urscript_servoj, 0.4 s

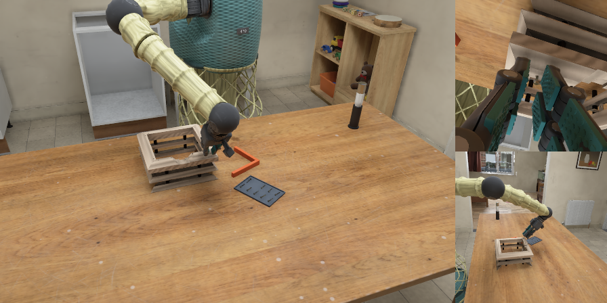R joints 102 46 52 76 -54 -99 27, 721 -414 142, -63 8 -77, -11 -99 -1, 15. Torso joints 676. Base. Camera 1705 -862 816, -74 39 -54, 46 89 1
servoj([1.7759, 0.7969, 0.9146, 1.3211, -0.9497, -1.7265, 0.4713])
rq_move(220)
set_torso([0.676])
set_base([0.000, 0.000, 0.0000])

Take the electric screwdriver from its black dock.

servoj([1.7941, 0.7865, 0.9647, 1.4376, -0.9596, -1.6642, 0.4609])
set_torso([0.677])
set_base([0.000, 0.000, -0.0002])
